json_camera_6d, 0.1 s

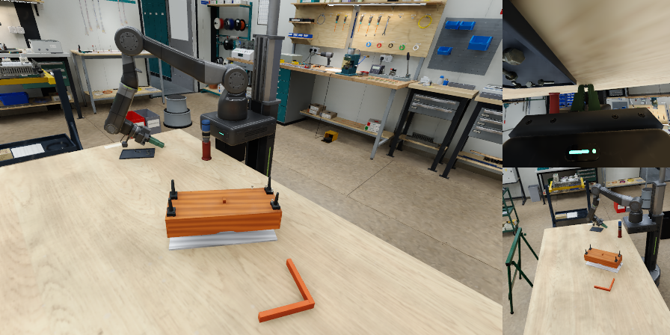R -450 -113 1272, 77 43 48, -27 -46 84, 6. Base. Camera 552, 7 -88 -48
{"arm": {"position": [-0.450, -0.113, 1.272], "rotation": [-0.582, 0.776, 0.241, -0.268, -0.463, 0.845], "gripper": 0.006}, "base": [0.000, 0.000, 0.000]}

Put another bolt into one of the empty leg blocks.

{"arm": {"position": [-0.441, -0.118, 1.243], "rotation": [-0.576, 0.807, 0.134, -0.324, -0.375, 0.869], "gripper": 0.000}, "base": [0.000, 0.000, 0.000]}
